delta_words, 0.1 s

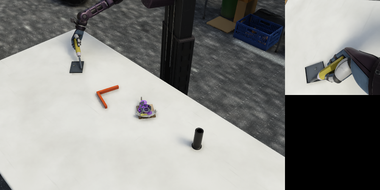R -416 1095 1685, 17 43 -89, -63 74 24, 21, tips 10 13 104, 20 45 106, 5 48 106, -8 36 47, -18 35 42. Base. Camera 1164, 0 66 75, 100 -1 0

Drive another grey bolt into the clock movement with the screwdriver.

R left 8 up 16 near 3 tipaway 1 ccw 4 tipleft 3 close 15t500511499i499495499m499490495r500500500l500499501 B500500500
